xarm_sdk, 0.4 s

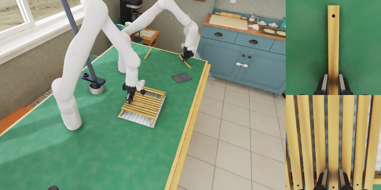R 308 -47 71, -3 -2 -100, 8 -100 2, 15. L 506 722 26, 0 1 -100, -76 -65 -1, 15. Camera 678 -801 889, -26 69 -67, 92 40 5
right.set_servo_cartesian([307.7, -47.3, 71.4, 179.0, 1.6, 4.4])
right.set_gripper_position(150)
left.set_servo_cartesian([505.8, 722.2, 26.0, -179.6, 0.2, -49.8])
left.set_gripper_position(150)

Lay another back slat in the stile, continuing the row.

right.set_servo_cartesian([307.8, -47.1, 71.2, 179.0, 1.6, 4.4])
right.set_gripper_position(300)
left.set_servo_cartesian([505.0, 714.8, 66.1, -180.8, -0.8, -47.8])
left.set_gripper_position(119)
